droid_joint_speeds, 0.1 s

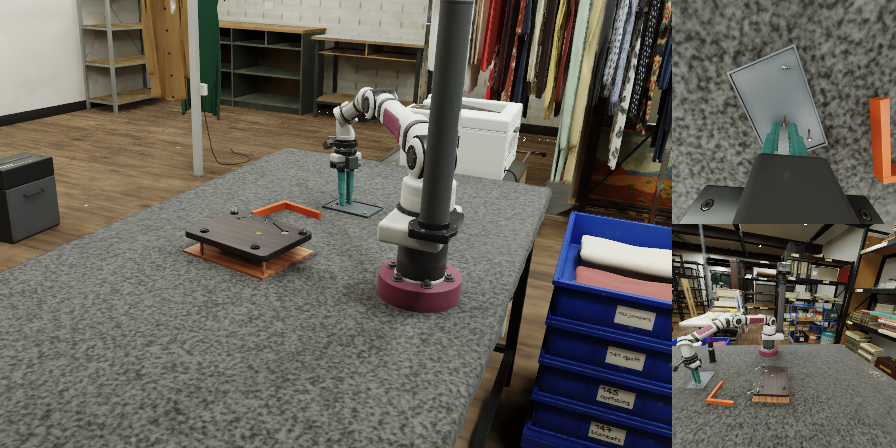R joints 51 76 36 -27 86 138, 343 -428 16, -8 4 -100, 55 83 -1, 12. Camera -286 1144 587, 36 -86 -36, -92 -40 4

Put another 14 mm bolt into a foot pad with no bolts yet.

[0.00, -0.01, 0.02, 0.01, -0.02, 0.00, 0.87]
